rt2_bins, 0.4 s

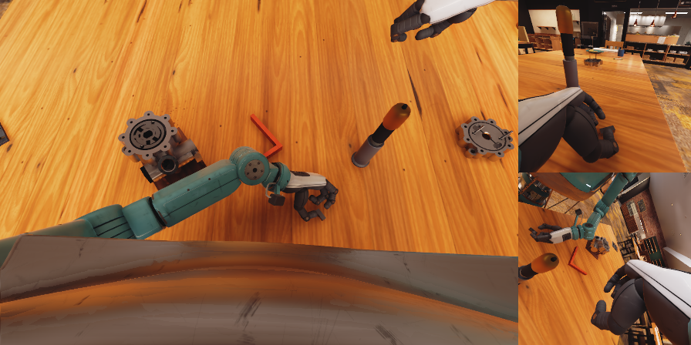R 531 -245 283, 35 12 -93, -23 97 3, 10, tips 17 30 107, 18 64 108, 7 44 74. L 275 -138 18, -57 -41 -71, -59 81 1, 11, tips 17 -28 106, 18 -66 108, 6 -44 74. Base. Head 3 66. Camera 122 3 593, 40 2 -92, 4 -100 0

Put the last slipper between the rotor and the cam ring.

0 128 128 128 128 128 128 230 128 128 128 128 128 128 128 128 128 128 128 121 127 128 127 226 128 128 128 128 128 128 128 128 128 128 128 128 128 128
